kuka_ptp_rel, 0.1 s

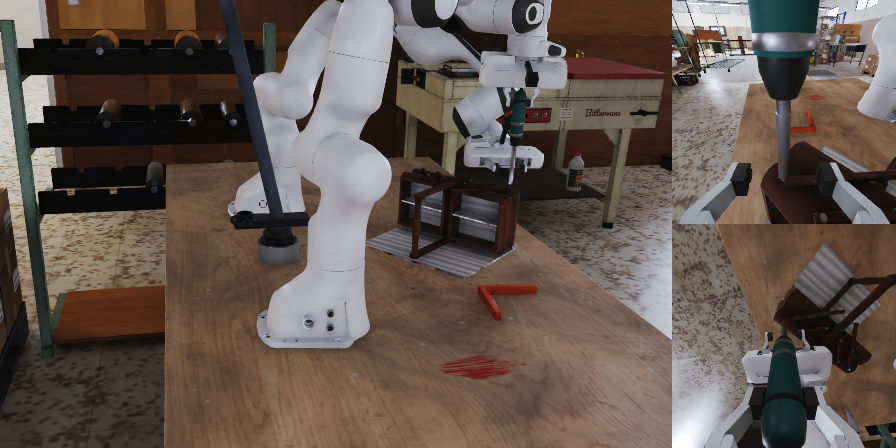R joints 16 10 18 99 -3 72 -41, 577 -35 383, 0 0 -100, -97 26 0, 30. L joints -15 37 39 113 77 62 39, 581 -12 213, -18 -98 -14, -98 18 0, 56. Camera -231 -1581 674, 22 91 -34, 98 -22 3

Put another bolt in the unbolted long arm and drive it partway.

R: PTP_REL {A1 -0.04, A2 0.05, A3 -0.03, A4 0.01, A5 -0.01, A6 -0.07, A7 -0.06}
R: GRIP(0.3)
